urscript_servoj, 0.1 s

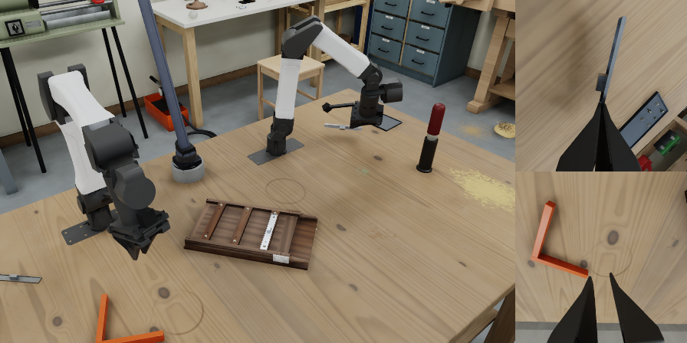R joints 1 -1 102 62 88 -15, 358 -298 132, 28 5 -96, -29 96 -4, 22. L joints -54 6 120 48 116 -14, 148 561 47, -29 34 -89, -58 68 45, 2. Camera 1027 -464 782, -67 47 -58, 59 81 -2
servoj([0.0221, -0.0144, 1.7868, 1.0793, 1.5300, -0.2697]) # right
rq_move(182) # right
servoj([-0.9354, 0.0975, 2.0983, 0.8308, 2.0200, -0.2528]) # left
rq_move(247) # left

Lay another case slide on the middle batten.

servoj([0.1364, -0.0206, 1.7590, 1.0894, 1.5245, -0.4233]) # right
servoj([-0.8923, 0.0600, 2.0604, 0.9084, 1.9463, -0.2508]) # left
rq_move(255) # left
